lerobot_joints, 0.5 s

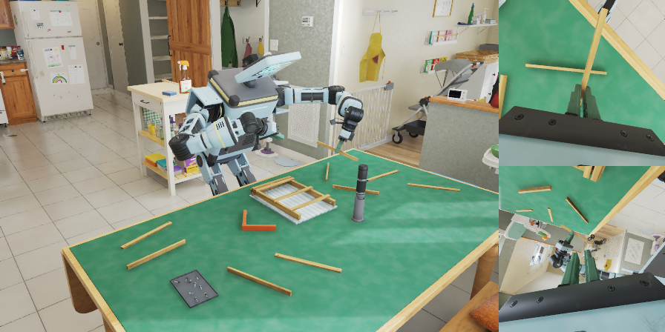R joints 94 52 -52 117 -65 59 -65, 461 -93 254, 1 87 -49, -87 -23 -44, 11. L joints 126 51 -101 90 -68 89 -112, 506 283 118, -26 -19 -95, -51 86 -3, 6. Torso joints 360. Base. Camera 1703 -1288 804, -72 59 -37, 63 77 0
{"right_j1.pos": 93.8, "right_j2.pos": 52.5, "right_j3.pos": -52.3, "right_j4.pos": 116.6, "right_j5.pos": -65.1, "right_j6.pos": 59.0, "right_j7.pos": -65.2, "right_grip.pos": 10, "left_j1.pos": 125.8, "left_j2.pos": 50.9, "left_j3.pos": -100.6, "left_j4.pos": 90.4, "left_j5.pos": -68.2, "left_j6.pos": 88.7, "left_j7.pos": -111.9, "left_grip.pos": 6, "t1.pos": 360.2, "forward.pos": 0.0, "left.pos": 0.0, "turn_left.pos": 0.0}

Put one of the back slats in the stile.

{"right_j1.pos": 93.0, "right_j2.pos": 40.2, "right_j3.pos": -55.6, "right_j4.pos": 114.6, "right_j5.pos": -75.9, "right_j6.pos": 53.0, "right_j7.pos": -84.3, "right_grip.pos": 7, "left_j1.pos": 124.0, "left_j2.pos": 36.7, "left_j3.pos": -95.3, "left_j4.pos": 81.0, "left_j5.pos": -57.4, "left_j6.pos": 91.9, "left_j7.pos": -126.6, "left_grip.pos": 0, "t1.pos": 355.3, "forward.pos": 0.0, "left.pos": 0.0, "turn_left.pos": 0.0}
